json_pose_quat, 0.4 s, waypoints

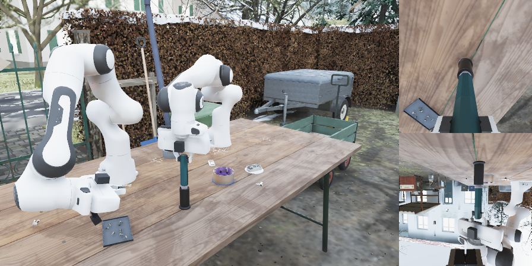R 466 -572 941, 18 96 -23, -98 18 -1, 2. L 463 -300 968, 0 0 -100, 89 46 0, 28. Camera 1232 -954 1387, -69 66 -30, 69 72 0
{"right": {"position": [0.466, -0.572, 0.941], "rotation": [0.479, -0.504, 0.600, 0.396], "gripper": 0.002}, "left": {"position": [0.463, -0.300, 0.968], "rotation": [0.001, 0.519, 0.855, -0.001], "gripper": 0.028}}

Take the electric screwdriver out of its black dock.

{"right": {"position": [0.466, -0.571, 0.941], "gripper": 0.000}, "left": {"position": [0.463, -0.300, 1.029], "rotation": [0.001, 0.519, 0.855, 0.000], "gripper": 0.000}}
